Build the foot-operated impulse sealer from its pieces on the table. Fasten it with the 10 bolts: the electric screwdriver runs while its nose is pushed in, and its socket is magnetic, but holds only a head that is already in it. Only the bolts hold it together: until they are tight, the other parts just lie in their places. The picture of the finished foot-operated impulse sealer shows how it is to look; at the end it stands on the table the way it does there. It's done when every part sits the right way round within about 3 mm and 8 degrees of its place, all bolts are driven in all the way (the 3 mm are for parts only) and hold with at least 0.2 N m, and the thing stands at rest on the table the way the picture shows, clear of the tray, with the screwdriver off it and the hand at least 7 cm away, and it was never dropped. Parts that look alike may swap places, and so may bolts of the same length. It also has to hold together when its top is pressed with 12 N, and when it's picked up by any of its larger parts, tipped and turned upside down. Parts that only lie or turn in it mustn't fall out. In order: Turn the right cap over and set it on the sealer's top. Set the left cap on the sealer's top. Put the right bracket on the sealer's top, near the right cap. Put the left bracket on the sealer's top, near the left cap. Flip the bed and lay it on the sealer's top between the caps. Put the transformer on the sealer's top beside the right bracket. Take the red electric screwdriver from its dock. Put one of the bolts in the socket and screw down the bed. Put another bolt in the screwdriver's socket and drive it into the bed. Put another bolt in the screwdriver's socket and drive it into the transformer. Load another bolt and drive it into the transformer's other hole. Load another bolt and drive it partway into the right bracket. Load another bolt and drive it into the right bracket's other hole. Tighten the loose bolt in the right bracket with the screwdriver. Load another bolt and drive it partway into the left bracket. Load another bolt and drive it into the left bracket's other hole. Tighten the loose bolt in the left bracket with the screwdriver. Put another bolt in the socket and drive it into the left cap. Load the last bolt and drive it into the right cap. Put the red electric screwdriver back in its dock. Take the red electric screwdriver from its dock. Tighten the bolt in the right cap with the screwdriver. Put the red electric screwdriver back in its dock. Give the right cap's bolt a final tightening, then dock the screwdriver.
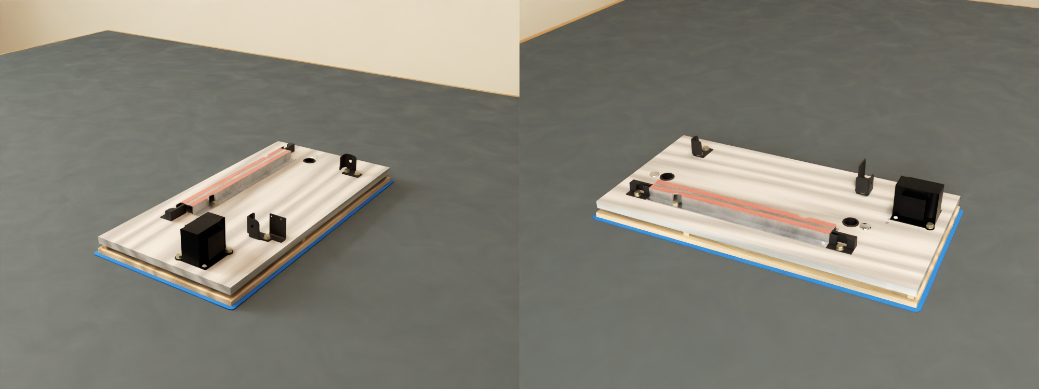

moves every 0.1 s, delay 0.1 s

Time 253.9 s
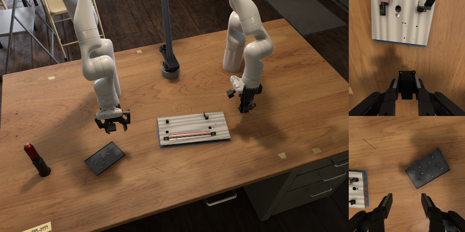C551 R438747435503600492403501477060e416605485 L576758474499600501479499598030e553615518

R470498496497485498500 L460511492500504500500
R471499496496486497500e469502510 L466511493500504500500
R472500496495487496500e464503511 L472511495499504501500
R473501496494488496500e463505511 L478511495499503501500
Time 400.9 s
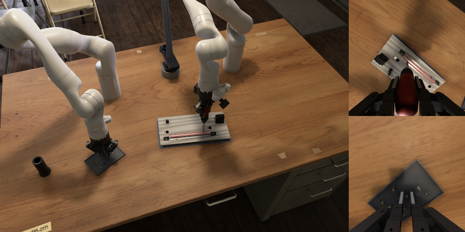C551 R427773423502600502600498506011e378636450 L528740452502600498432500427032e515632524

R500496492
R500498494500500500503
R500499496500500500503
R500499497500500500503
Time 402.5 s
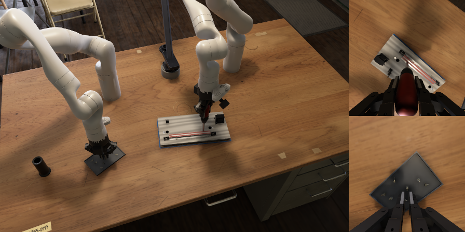C551 R427771420502600502600498506008e377636450 L528741452502600498432499427032e515632524

hold
L500505500
hold
hold
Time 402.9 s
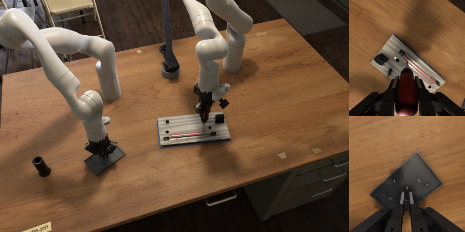C551 R427771420502600502600498506008e377636450 L528741452502600497432499427032e515632524

hold
hold
hold
hold
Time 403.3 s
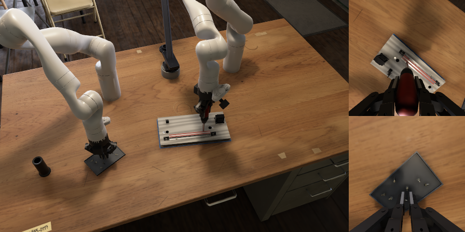C551 R427771420502600502600498506008e377636450 L528741452502600497432499427032e515632524

hold
hold
hold
hold
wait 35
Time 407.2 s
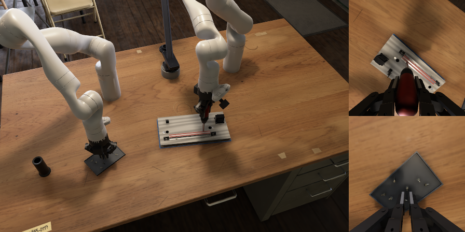C551 R427771420502600502600498506008e377636450 L528741452502600497432499427032e515632524

hold
hold
R500502500 L500503500
R500504500 L499501500
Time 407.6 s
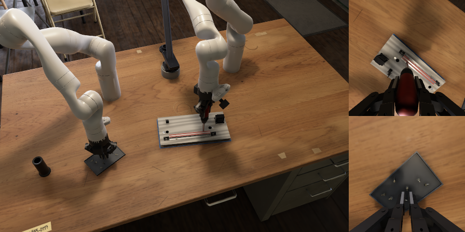C551 R427771420502600502600498506008e377636450 L528741452502600497432499427032e515632524

R501506500 L499499500
R501506500 L500495500
R500506500 L500491500
R500505500 L500487500e500497504
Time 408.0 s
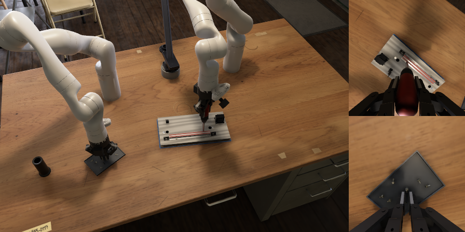C551 R427773420502600502600498506008e377637448 L528740452502600497432499427032e515632525

R501504500 L500485500
R501502500500500500492 L500488501
L499490500
L499493500
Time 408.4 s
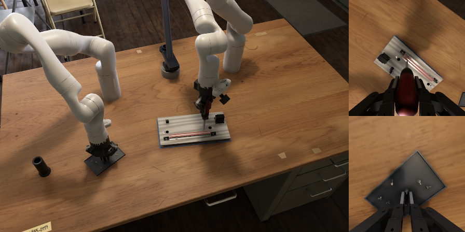C551 R427774420502600502600498506008e378638447 L528735452503600497432500427032e515631527

L500497500
hold
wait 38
L500498500
R500498499 L499494500500501500500
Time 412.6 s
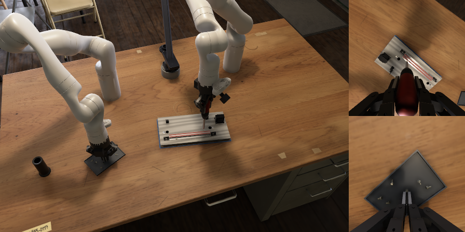C551 R427774420502600502600498506002e378638447 L528734452502600497432500427032e516630527

R501495499 L498487500500503500500
R504489500502501498500 L494477499500505500500
R507484502504503496500 L490470499500507500500
R513481504507505495500 L484466498500509500500
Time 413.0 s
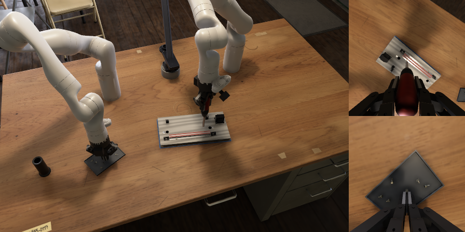C551 R428772420503600503600497505002e377637448 L527729452502600497429500429032e518628528

R520479506510507493500 L481467498500510500500e503496504
R529480509513508491500 L477473498500510500500
R535482509514509490500 L475483498500508500500
R539486510515510491500 L478494499501506500500
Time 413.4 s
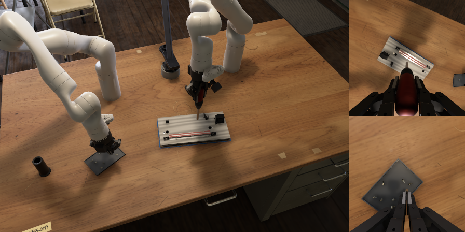C551 R436763422514598515599487495002e373639449 L519715452502600496420499440032e519626530

R541489510515510491500 L483500500501505500500
R542492511515509491500 L490502499500503501500
R542494511516509491500 L494501499
R542495512516508492500 L498501500500501500500
